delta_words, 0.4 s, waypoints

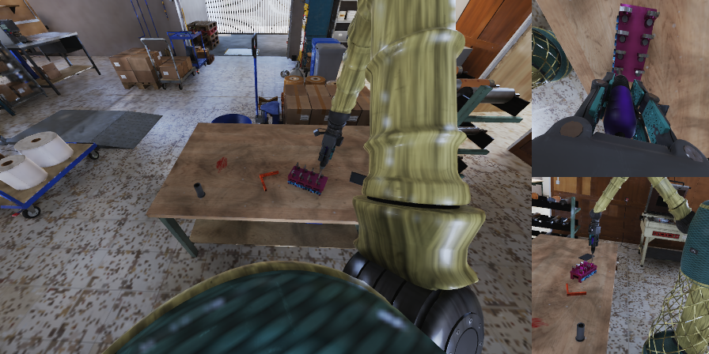R 300 585 684, 0 100 0, 61 1 79, 29. Base. Head -27 47. Camera 1619, 0 73 68, 100 0 0

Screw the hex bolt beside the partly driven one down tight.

R up 4 near 6 ccw 9 close 15 B500500500
